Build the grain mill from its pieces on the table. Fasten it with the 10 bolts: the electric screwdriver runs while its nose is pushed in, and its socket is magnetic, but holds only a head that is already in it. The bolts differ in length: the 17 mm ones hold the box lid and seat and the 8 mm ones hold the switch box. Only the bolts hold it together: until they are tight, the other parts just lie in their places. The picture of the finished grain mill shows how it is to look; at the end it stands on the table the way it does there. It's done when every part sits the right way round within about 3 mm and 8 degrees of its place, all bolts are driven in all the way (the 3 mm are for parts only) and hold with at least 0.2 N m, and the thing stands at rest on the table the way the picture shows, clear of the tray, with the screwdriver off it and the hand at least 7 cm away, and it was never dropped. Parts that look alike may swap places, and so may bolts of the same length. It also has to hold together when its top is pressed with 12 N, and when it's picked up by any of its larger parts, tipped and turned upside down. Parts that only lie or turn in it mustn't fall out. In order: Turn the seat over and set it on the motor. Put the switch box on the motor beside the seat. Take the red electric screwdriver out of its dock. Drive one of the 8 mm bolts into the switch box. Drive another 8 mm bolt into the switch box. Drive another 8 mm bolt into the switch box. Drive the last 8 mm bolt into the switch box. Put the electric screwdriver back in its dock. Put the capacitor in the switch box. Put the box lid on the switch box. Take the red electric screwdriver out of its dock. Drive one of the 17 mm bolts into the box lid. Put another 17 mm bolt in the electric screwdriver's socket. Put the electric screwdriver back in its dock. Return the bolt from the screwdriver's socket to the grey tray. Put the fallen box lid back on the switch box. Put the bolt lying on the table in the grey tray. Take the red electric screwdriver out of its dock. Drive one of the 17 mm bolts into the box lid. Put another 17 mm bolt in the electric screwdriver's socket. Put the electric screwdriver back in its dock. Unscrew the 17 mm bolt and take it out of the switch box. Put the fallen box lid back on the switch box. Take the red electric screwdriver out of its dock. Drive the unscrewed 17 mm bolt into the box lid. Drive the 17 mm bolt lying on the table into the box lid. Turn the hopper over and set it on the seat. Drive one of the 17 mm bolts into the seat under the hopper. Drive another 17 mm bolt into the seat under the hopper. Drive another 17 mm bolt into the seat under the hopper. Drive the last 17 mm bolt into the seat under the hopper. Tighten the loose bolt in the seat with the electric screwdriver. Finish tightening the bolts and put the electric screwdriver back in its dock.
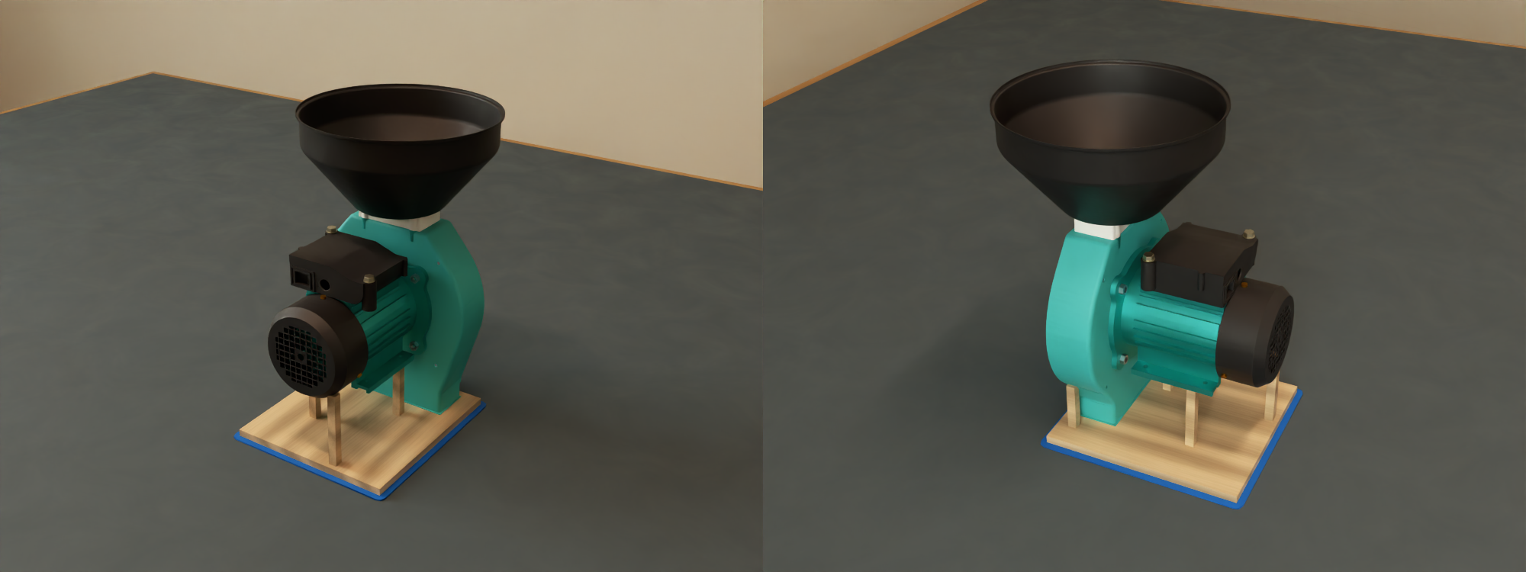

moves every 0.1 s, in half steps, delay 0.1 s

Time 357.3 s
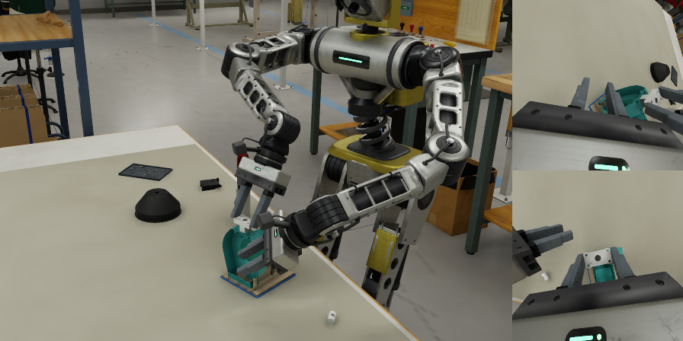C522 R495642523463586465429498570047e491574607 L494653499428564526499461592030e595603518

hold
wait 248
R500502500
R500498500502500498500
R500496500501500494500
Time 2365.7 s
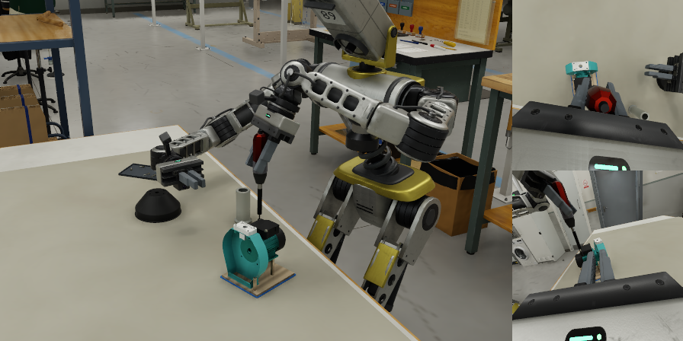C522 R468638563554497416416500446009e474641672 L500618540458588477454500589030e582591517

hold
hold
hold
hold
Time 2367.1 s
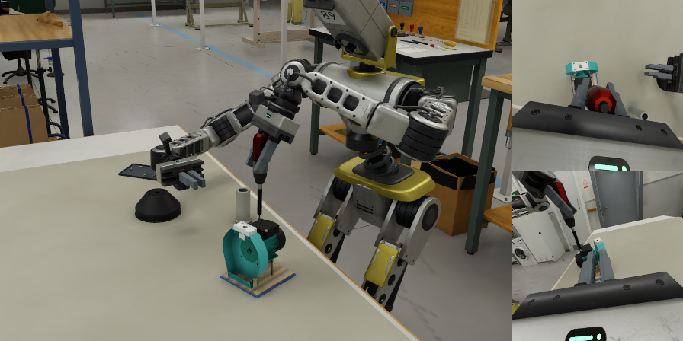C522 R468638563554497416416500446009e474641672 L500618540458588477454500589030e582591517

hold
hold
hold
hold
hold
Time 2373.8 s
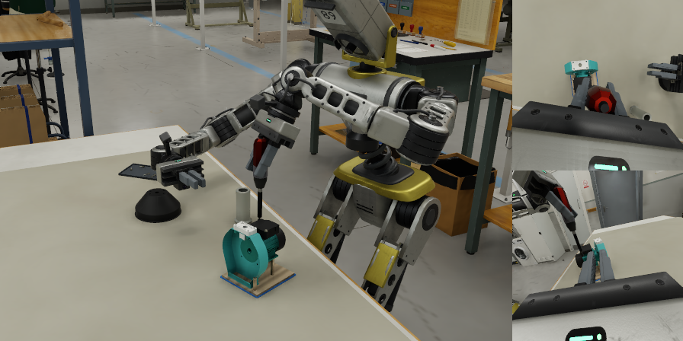C522 R468638563554497416416500446009e474641672 L500621540457588477454501589030e582592516

hold
L500508500
hold
hold
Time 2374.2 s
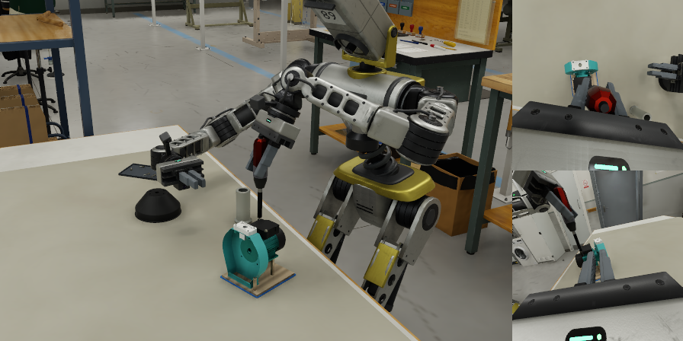C522 R468638563554497416416500446009e474641672 L500621540457588477454501589030e582592516

hold
hold
hold
hold
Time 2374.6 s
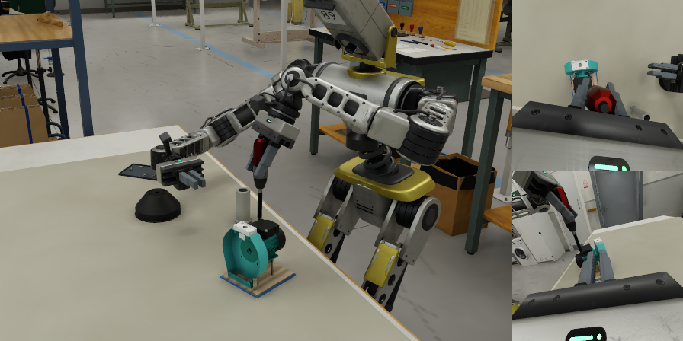C522 R468638563554497416416500446009e474641672 L500621540457588477454501589030e582592516

hold
hold
hold
hold
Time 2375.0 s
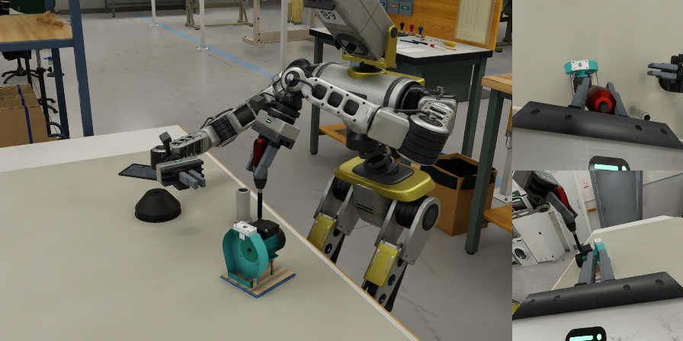C522 R468638563554497416416500446009e474641672 L500621540457588477454501589030e582593516

hold
hold
hold
hold
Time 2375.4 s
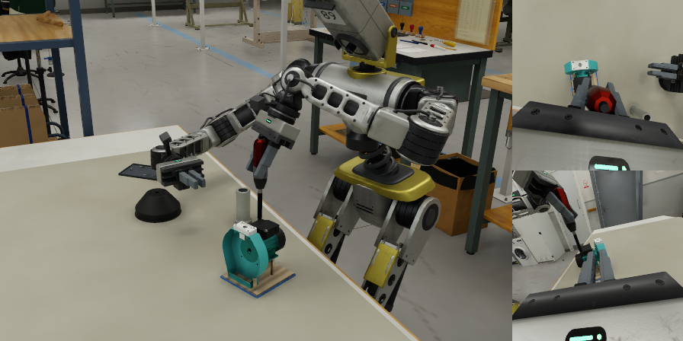C522 R468638563554497416416500446009e474641672 L500621540457588477454501589030e582593516

hold
hold
hold
hold
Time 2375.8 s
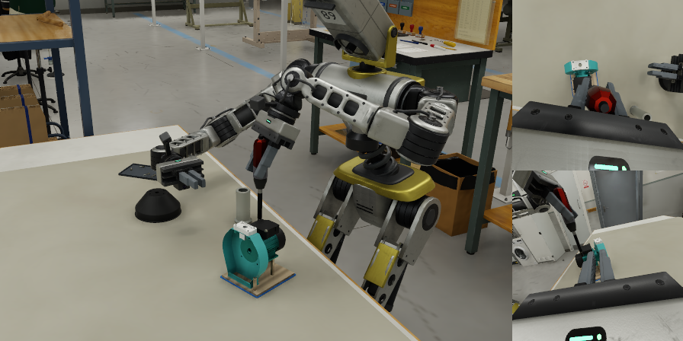C522 R468638563554497416416500446009e474641672 L500621540457588477454501589030e582593516

hold
hold
hold
hold
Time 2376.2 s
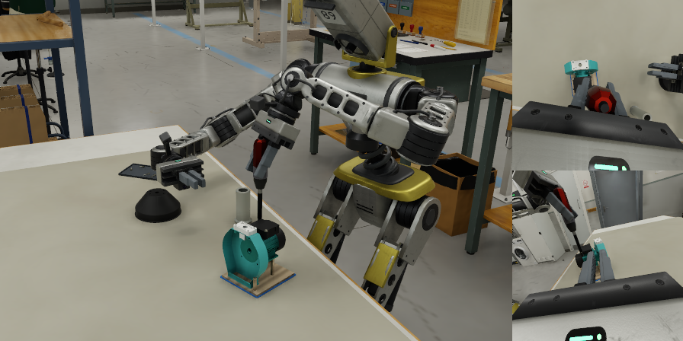C522 R468638563554497416416500446009e474641672 L500621540457588477454501589030e582593516

hold
hold
hold
hold
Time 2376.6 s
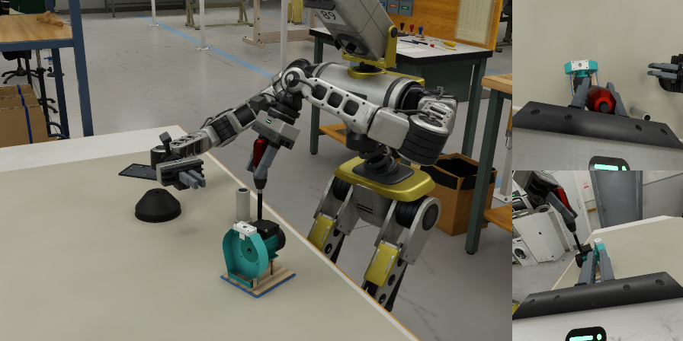C522 R468638563554497416416500446009e474641672 L500621540457588477454501589030e582593516

hold
hold
hold
hold
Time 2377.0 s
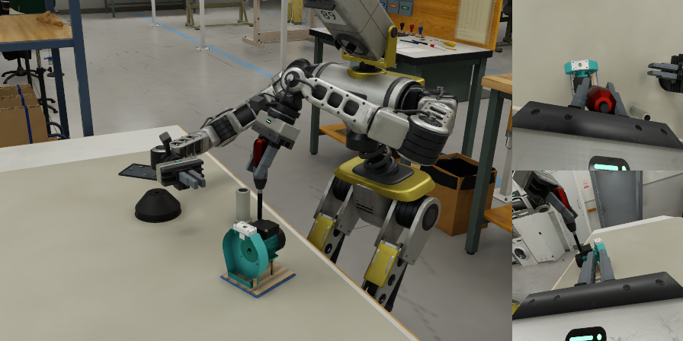C522 R468638563554497416416500446009e474641672 L500621540457588477454501589030e582593516

hold
hold
L500506500
L500508500
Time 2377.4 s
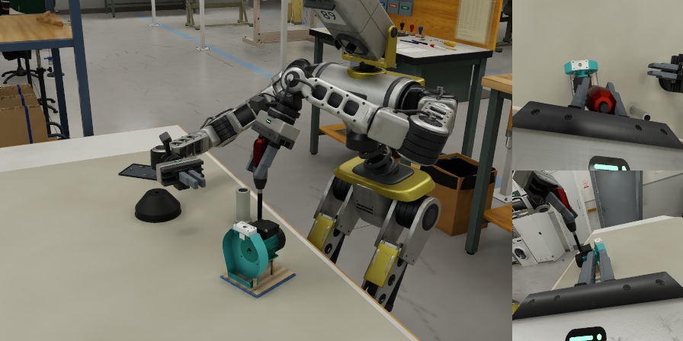C522 R468638563554497416416500446009e474641672 L500621540457588477454501589030e582593516

L500510500
L500510500
hold
hold
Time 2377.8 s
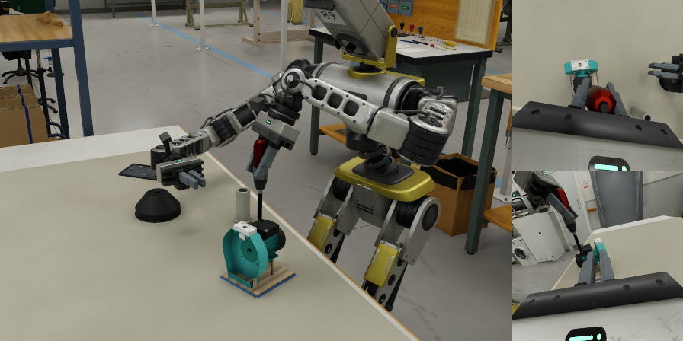C522 R468638563554497416416500446009e474641672 L500622540457588477453501589030e582593516

hold
L500508500
hold
hold
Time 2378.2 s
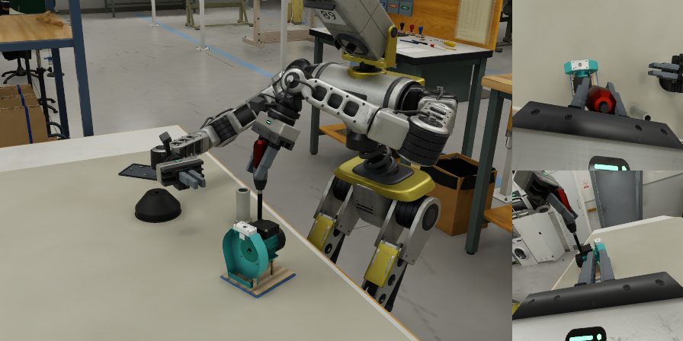C522 R468638563554497416416500446009e474641672 L500622540457588477453501589030e582593516

L500510500
hold
hold
hold
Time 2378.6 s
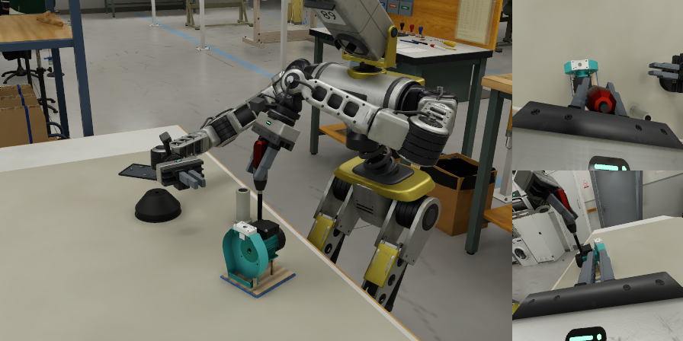C522 R468638563554497416416500446009e474641672 L500622540457587477453501589030e582593516

L500508498
hold
hold
hold
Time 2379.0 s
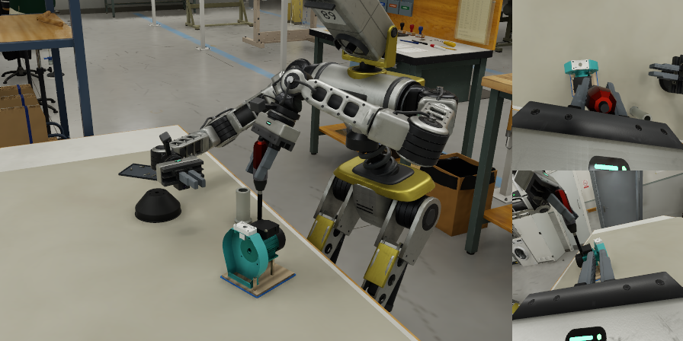C522 R468638563554497416416500446009e474641672 L500622540458588477453500588030e582593516

L500508500
hold
hold
hold
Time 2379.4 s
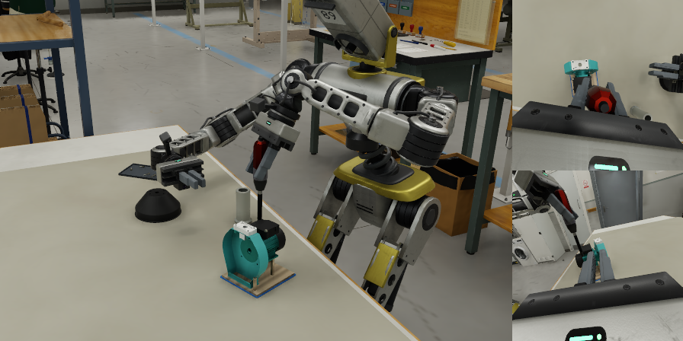C522 R468638563554497416416500446009e474641672 L500622540457588477453500589030e582593516

hold
hold
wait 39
L500506500
L500502500
